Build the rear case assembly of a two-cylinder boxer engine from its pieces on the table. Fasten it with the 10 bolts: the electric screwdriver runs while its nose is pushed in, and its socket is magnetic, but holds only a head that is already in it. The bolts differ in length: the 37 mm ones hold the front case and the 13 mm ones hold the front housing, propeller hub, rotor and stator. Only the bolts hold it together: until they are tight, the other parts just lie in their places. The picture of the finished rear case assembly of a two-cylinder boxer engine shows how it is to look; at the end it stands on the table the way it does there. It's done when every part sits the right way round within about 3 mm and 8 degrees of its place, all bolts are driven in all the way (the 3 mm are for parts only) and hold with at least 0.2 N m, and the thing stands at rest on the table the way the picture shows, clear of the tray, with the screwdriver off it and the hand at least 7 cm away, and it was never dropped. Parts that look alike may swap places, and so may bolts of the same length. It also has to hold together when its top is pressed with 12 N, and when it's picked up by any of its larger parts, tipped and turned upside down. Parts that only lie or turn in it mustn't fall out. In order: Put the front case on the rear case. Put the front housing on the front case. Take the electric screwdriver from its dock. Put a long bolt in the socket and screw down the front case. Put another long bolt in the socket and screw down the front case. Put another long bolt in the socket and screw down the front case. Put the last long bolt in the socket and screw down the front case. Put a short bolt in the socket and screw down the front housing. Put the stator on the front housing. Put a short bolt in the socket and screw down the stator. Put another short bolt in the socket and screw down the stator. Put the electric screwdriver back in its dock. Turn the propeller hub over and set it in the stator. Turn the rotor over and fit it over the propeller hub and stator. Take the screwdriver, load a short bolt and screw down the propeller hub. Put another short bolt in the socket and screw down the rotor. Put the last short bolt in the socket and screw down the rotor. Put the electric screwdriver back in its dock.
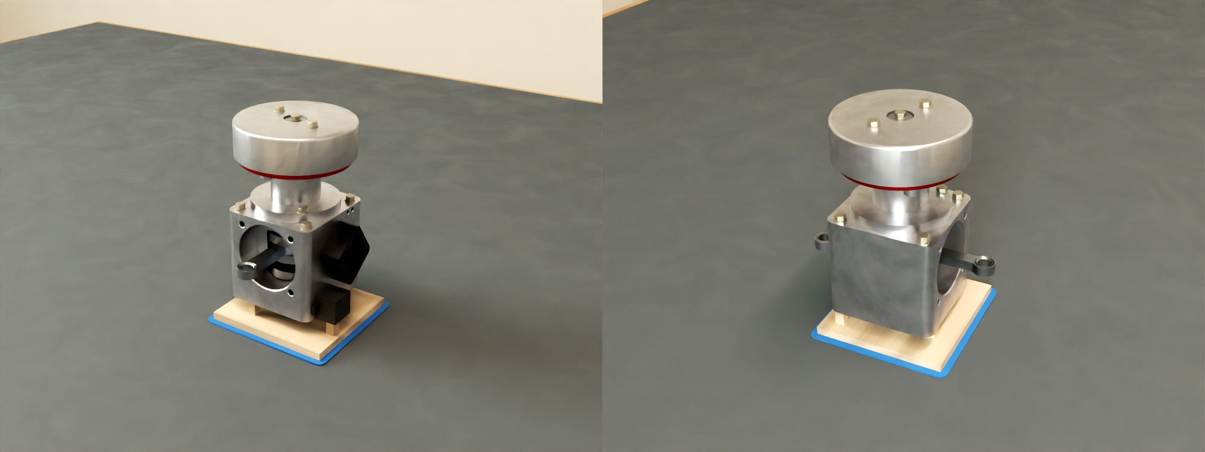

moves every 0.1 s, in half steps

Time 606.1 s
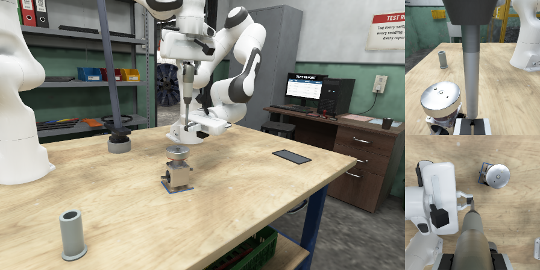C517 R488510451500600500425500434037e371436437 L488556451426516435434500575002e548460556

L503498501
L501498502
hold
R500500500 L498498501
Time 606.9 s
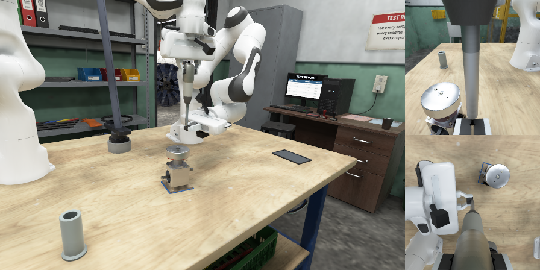C517 R489509451500600500425500434037e371436437 L488556451426516435434500575002e547459556

L503490501
L500490500
L500490500
L500492500
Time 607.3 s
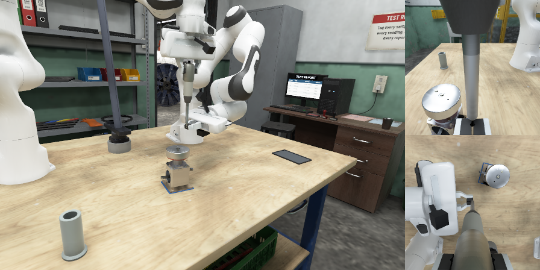C517 R489509451500600500425500434037e371436437 L488555452426517435434500575002e546458557

hold
hold
L500502500
L500504500
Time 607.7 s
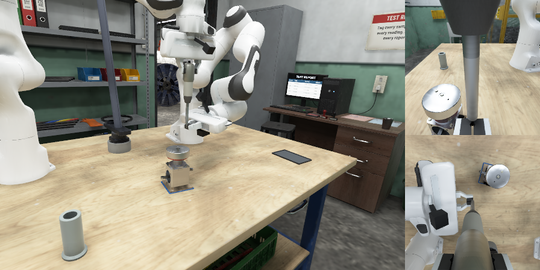C517 R489509451500600500425500434037e371436437 L488555452426516435434500575002e546458557

L500504500
hold
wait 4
L500500500500500500514
L500500500500500500512
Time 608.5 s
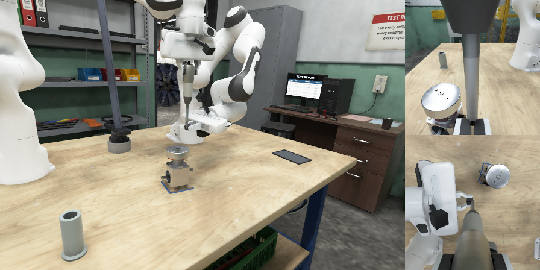C517 R489510451500600500425500434037e371436437 L488555452426516435434500575002e547459557

L500500500
L500500500
hold
L502502504
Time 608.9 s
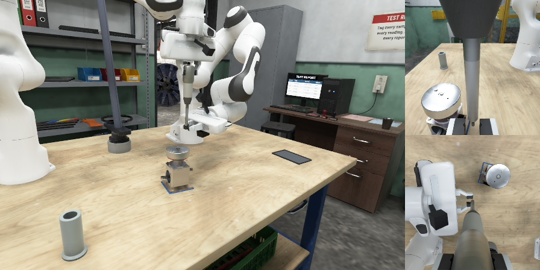C517 R488510451500600500425500434037e371436437 L488555452426516435434500575014e547459557

L506502506
L512502509
L517504514e498500517
L515504515
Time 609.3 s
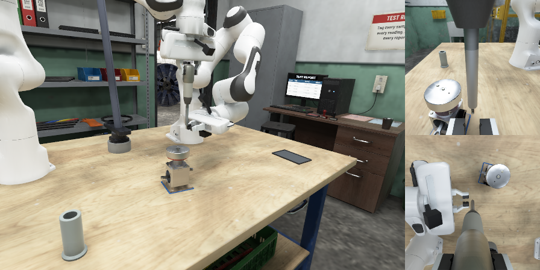C517 R489510451500600500425500434037e371436437 L491556454426516435434500575014e546459559

L512502509
L505500504
L504500503
hold
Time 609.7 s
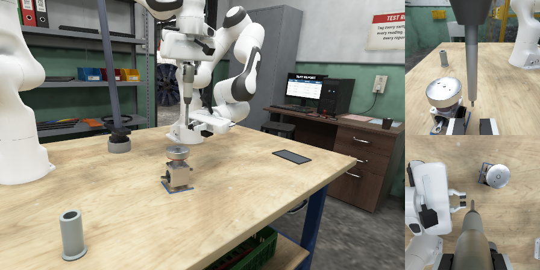C517 R489510451500600500425500434037e371436437 L492556455426516435434500575014e546458561

hold
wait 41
R497500495 L505498504
R496500489 L512496509
R495504473 L526490522
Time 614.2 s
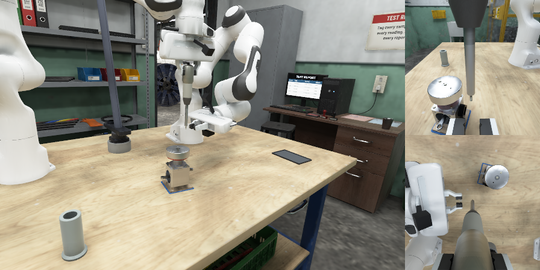C517 R488510450500600500425500434037e371436437 L494555456426516435434500575014e545457562

R491506464 L540484535
R487510450 L549482544
R484512445 L549482544
R484516442 L540484535
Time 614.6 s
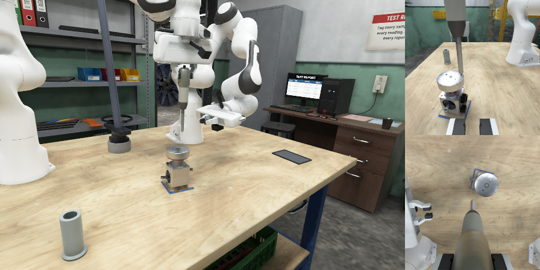C517 R485513439500600500425500434037e368435436 L504552465426517435434500575014e535451571

R486518450 L527490524
R491518459 L511496512
R493516470
R496514484
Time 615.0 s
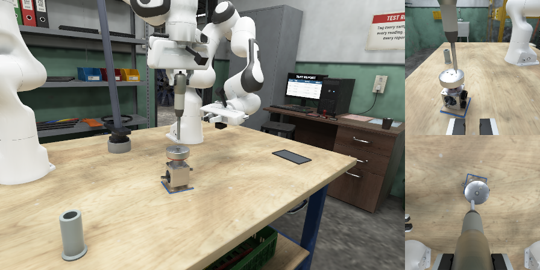C517 R483517431500600500425500434037e367435435 L506551467426516435434500575014e532450574

R499508494
hold
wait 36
R500500500
R500506500
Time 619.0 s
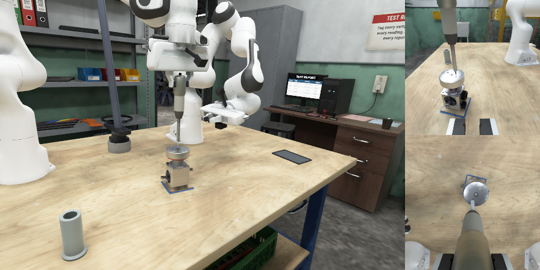C517 R483518431500600500425500434037e367435435 L506551467426516435434500575014e532450574

R500512500
R500512500
hold
hold
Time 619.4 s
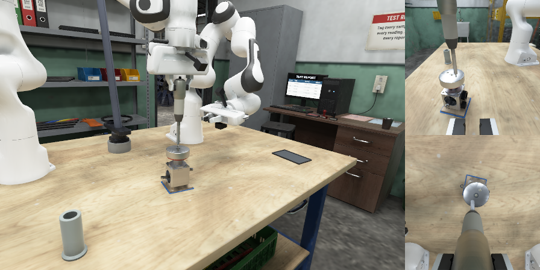C517 R483521431500600500425500434037e368435435 L506551467426516435434500575014e532450574

hold
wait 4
R500502500
R498506501
R498508501
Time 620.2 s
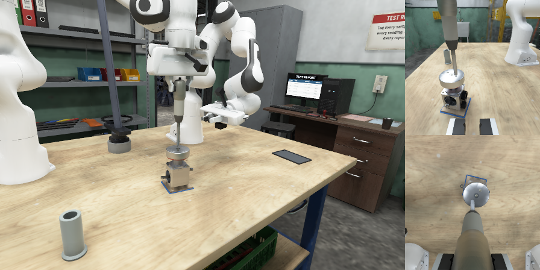C517 R483522431500600500425500434037e368435435 L506551467426516435434500575014e532450574

R500506500
R500504500
R500508500
R498510501
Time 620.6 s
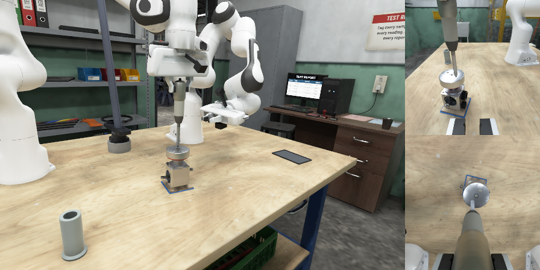C517 R483522431500600500425500434037e369435434 L506551467426516435434500575014e532450574

R498510501
R500510500
hold
R500510500
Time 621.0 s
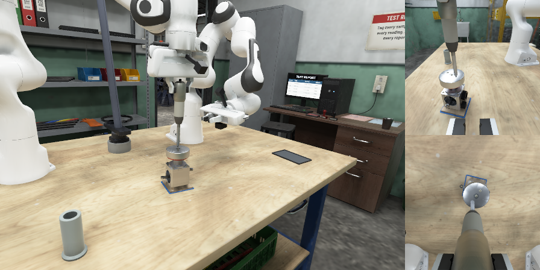C517 R483523431499600500425500434037e369435434 L506551467426516435434500575014e532450574

hold
hold
hold
hold
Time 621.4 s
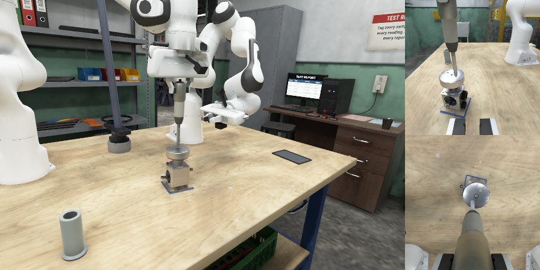C517 R483523431500600500425500434037e369435434 L506551467426516435434500575014e532450574

hold
hold
hold
hold
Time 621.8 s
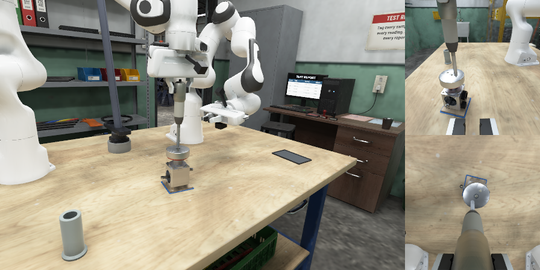C517 R483523431500600500425500434037e369435434 L506551467426516435434500575014e532450574

hold
R500510500
hold
hold
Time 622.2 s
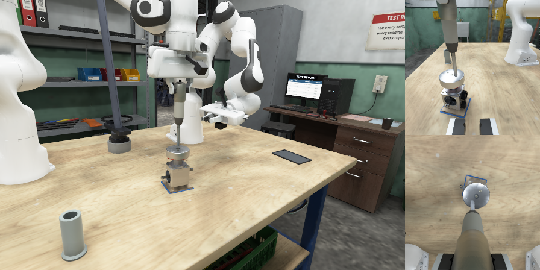C517 R483523431499600500425500434037e369435434 L506551467426516435434500575014e532450574

hold
hold
R497510499
hold
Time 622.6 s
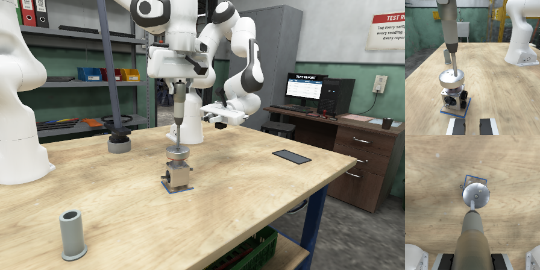C517 R483523431500600500425500434037e369435434 L506551467426516435434500575014e532450574

hold
R500510500
hold
hold
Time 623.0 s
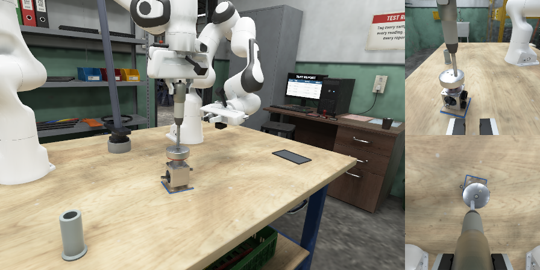C517 R483523431500600500425500434037e369435434 L506551467426516435434500575014e532450574

hold
hold
hold
hold
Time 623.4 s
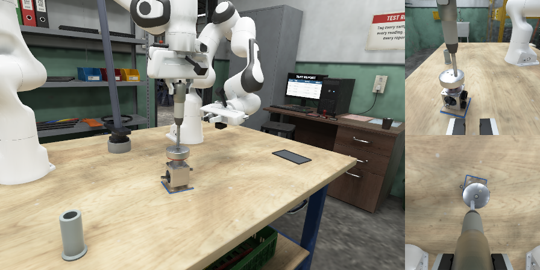C517 R483523431500600500425500434037e369435434 L506551467426516435434500575014e532450574

hold
hold
hold
hold
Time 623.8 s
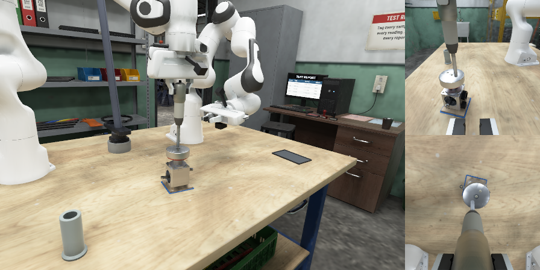C517 R483523431500600500425500434037e369435434 L506551467426516435434500575014e532450574

hold
hold
hold
hold
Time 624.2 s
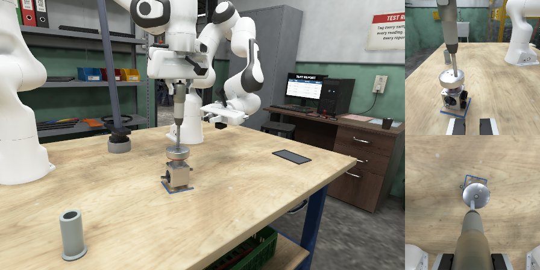C517 R483524431500600500425500434037e369435434 L506551467426516435434500575014e532450574

hold
hold
hold
hold
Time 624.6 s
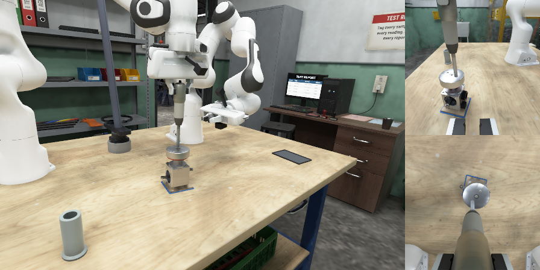C517 R483524431500600500425500434037e369435434 L506551467426516435434500575014e532450574

hold
hold
hold
hold
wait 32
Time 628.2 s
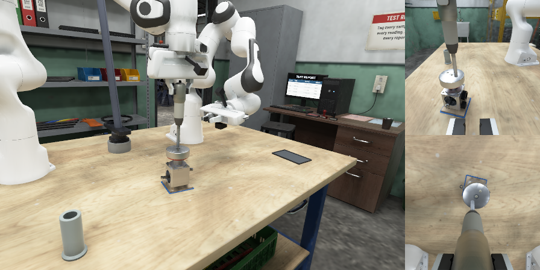C517 R483524431500600500425500434037e369435434 L506551467426516435434500575014e532450574

hold
hold
hold
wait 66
R498504501
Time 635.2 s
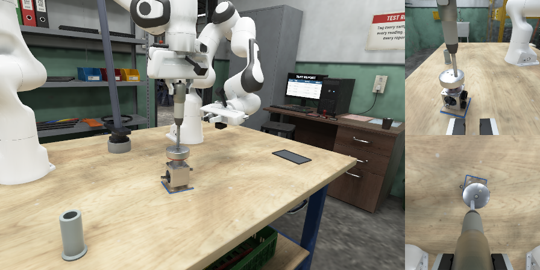C517 R483524431500600500425500434037e369435434 L506551467426516435434500575014e532450574

R498500501
R500498500
R500498500
R500496500
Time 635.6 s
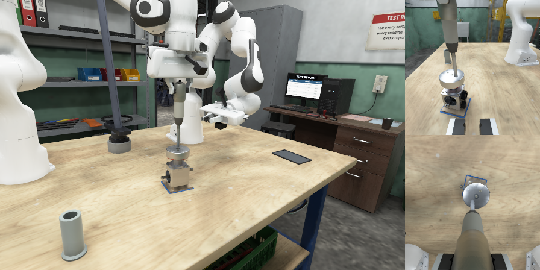C517 R483523431500600500425500434037e369435434 L506551467426516435434500575014e532450574

hold
R500498500
R500502500
R500504500
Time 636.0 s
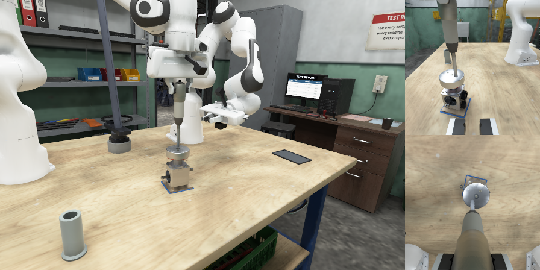C517 R483523431500600500425500434037e369435434 L506551467426516435434500575014e532450574

R500508500
R500510500
R500510500
hold
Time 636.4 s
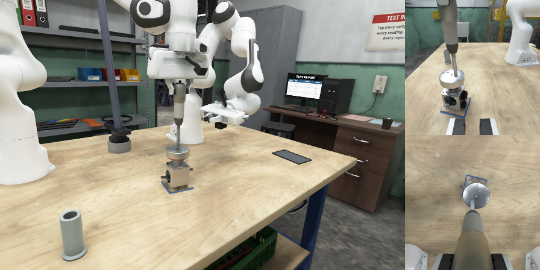C517 R483524431500600500425500433037e369435434 L506551467426516435434500575014e532450574

R501508502
R498508501
hold
hold
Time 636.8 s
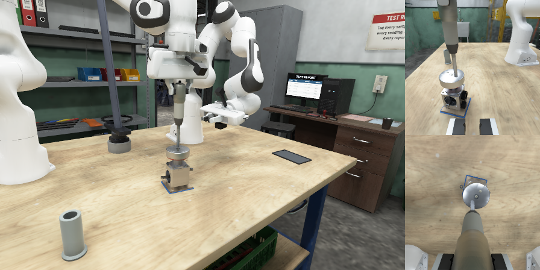C517 R483524431500600500425500434037e369435434 L506551467426516435434500575014e532450574

hold
hold
R500508500
hold
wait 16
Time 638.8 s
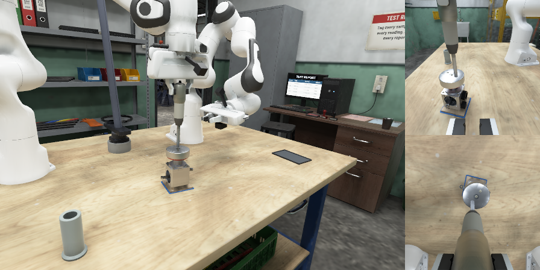C517 R483524431500600500425500434037e369435434 L506551467426516435434500575014e532450574

hold
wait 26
R500506500
R500498500
R498488501
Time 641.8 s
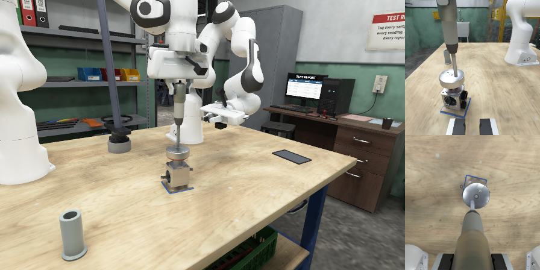C517 R483523431499600500425500434037e369435434 L506551467426516435434500575014e532450574

R496472497
R492452490
R487440475
R476442461
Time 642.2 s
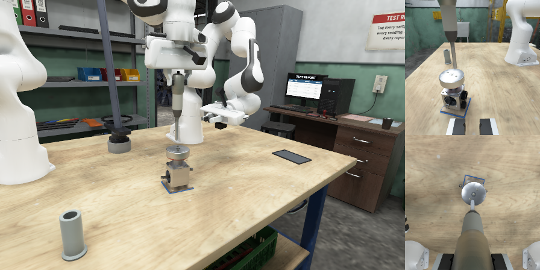C517 R481515429500600500425500434037e365435435 L506551467426516435434500575014e532450574

R466454441
R458468423
R454484411
R451490411
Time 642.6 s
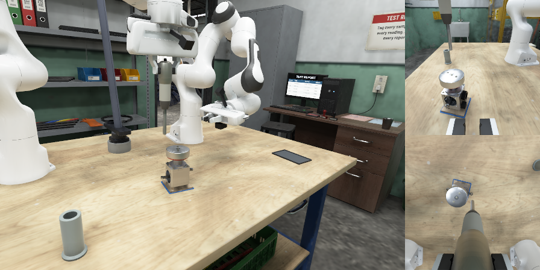C517 R474509416500600500425500434037e357434434 L506551467426516435434500575014e532450574

R448498410
R447504408
R450510409
R451512411
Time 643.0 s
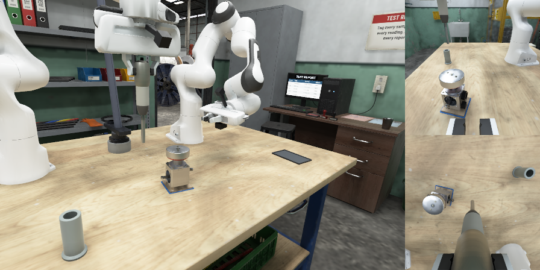C517 R462510395500600501425500434037e351434433 L506551467426516435434500575014e532450574

R450514413
R450520413
R451524415
R451526415
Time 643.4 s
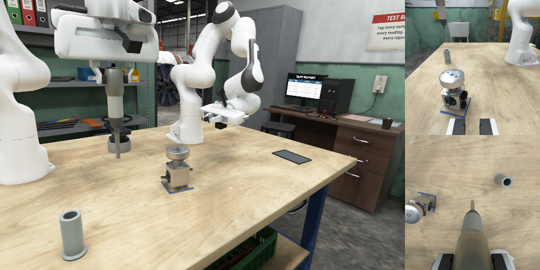C517 R452514376500600501425500434037e349434432 L506551467426516435434500575014e532450574

R451532415
R453542419
R456550428
R464552438
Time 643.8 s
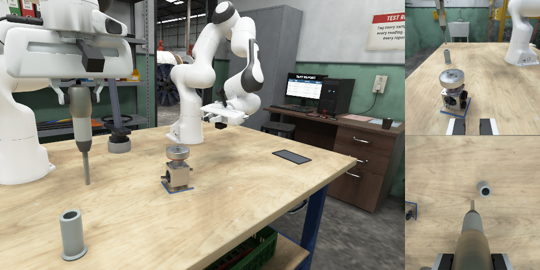C517 R442523359500600501425500434037e352434429 L506551467426516435434500575014e532450574

R474556453
R483560468
R492560486
R497560495
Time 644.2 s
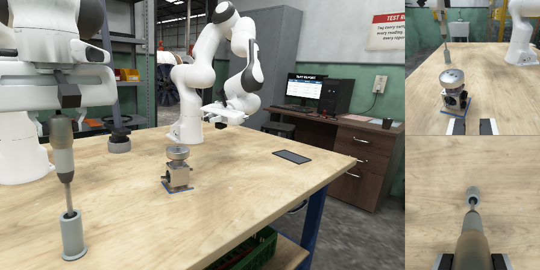C517 R437535352500600500425500434037e358434425 L506551467426516435434500575014e532450574

R500560500
R501556502
R501550502
R501542502
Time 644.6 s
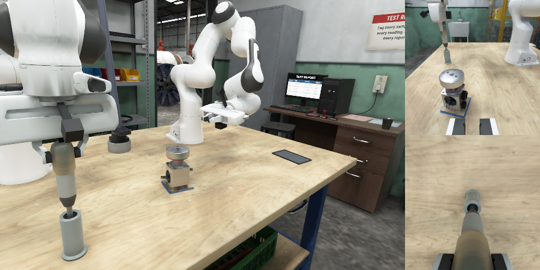C517 R437548352500600500425500434037e364435422 L506551467426516435434500575014e532450574

R500532500
R501522502
R500516500
R500510500
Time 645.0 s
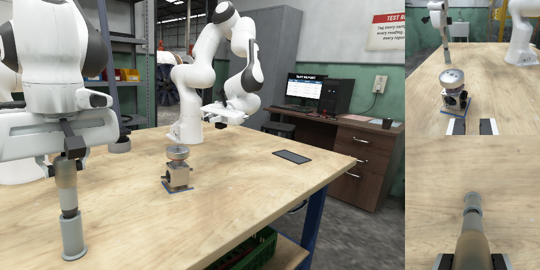C517 R438553352500600500425500434037e367436420 L506551467426516435434500575014e532450574

R499506498
hold
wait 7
R500500500500500500525
hold
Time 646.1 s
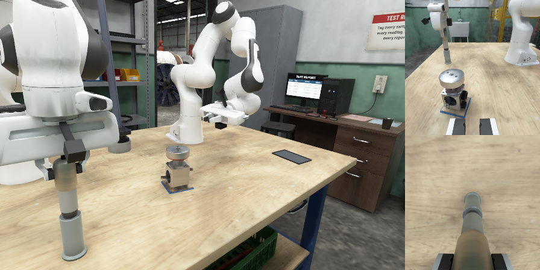C517 R437554352500600500425500434037e368437420 L506551467426516435434500575014e532450574

hold
hold
R500502500
hold
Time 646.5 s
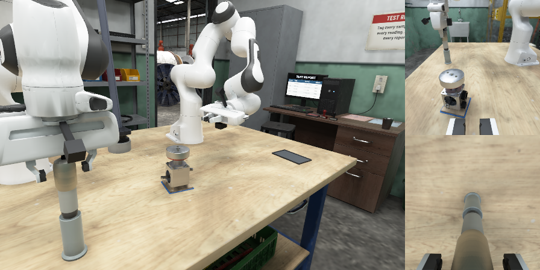C517 R437554352500600500425500434062e368437420 L506551467426516435434500575014e532450574

hold
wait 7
R500496500
R500490500500500500518
R500480500
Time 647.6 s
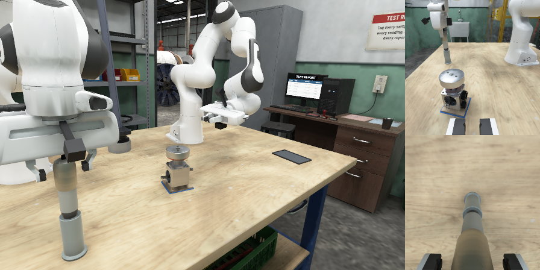C517 R437554352500600500425500434062e368436420 L506551467426516435434500575014e532450574

R500470500
R500460500
R500450500
R500446500
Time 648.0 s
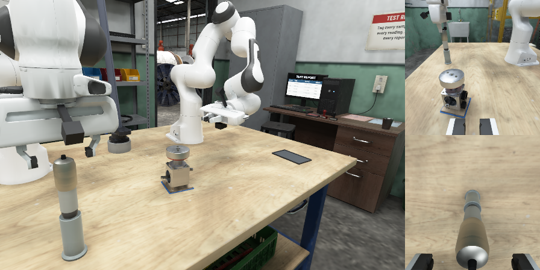C517 R437546352500600500425500434080e363435422 L506551467426516435434500575014e532450574

R500444500
R500450500
R501458502
R501470502
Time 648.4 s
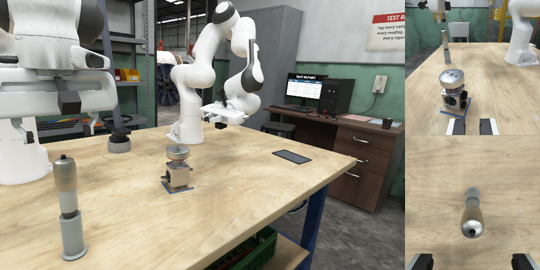C517 R437535352500600500425500434080e358434425 L506551467426516435434500575014e532450574

R500480500
R500492500
R500498500
hold
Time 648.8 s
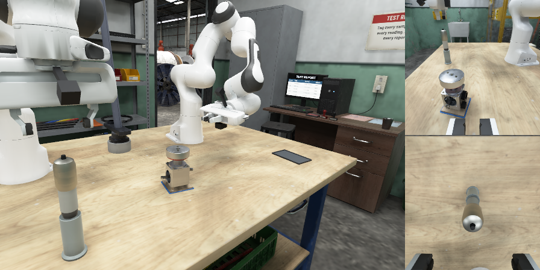C517 R437533352500600500425500434080e356434426 L506551467426516435434500575014e532450574

hold
hold
hold
hold
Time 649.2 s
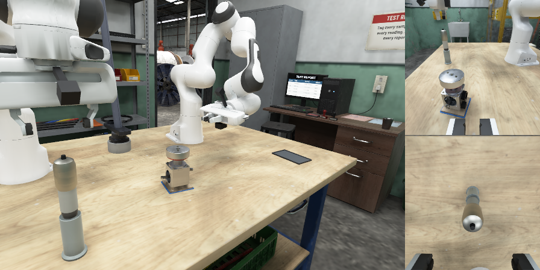C517 R437533352500600500425500434080e356434426 L506551467426516435434500575014e532450574

hold
hold
hold
hold
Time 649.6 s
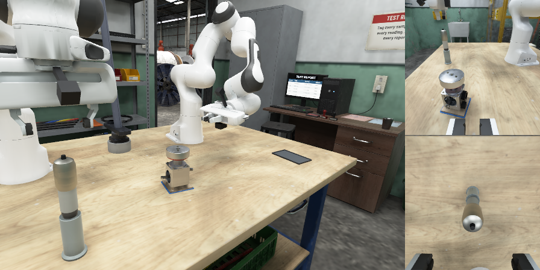C517 R437533352500600500425500434080e356434426 L506551467426516435434500575014e532450574

done
